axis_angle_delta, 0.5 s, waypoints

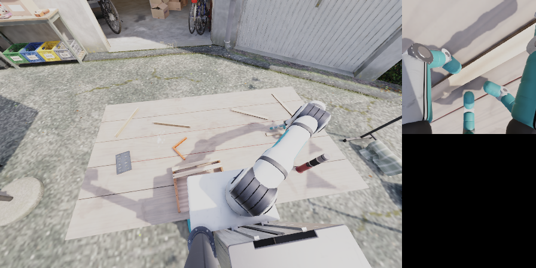R 476 -559 778, 0 0 -100, -100 4 0, 46, tips 0 -31 132, 113 -36 129, 18 25 133, -18 25 133, -113 -37 129. Base. Head -8 58. Camera 10 173 1655, 52 -7 -85, -14 -99 0

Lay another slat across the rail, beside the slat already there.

position: 0.1 0.0 -2.2; rotation: 0.32 0.79 -0.52 0.6; gripper: 4.6; thumb: 0.0 0.0 0.0; index: 0.0 0.0 0.0; middle: 0.0 0.0 0.0; ring: 0.0 0.0 -0.1; little: 0.0 0.0 0.0
base: 0.0 0.0 0.0
head: -0.1 -0.1
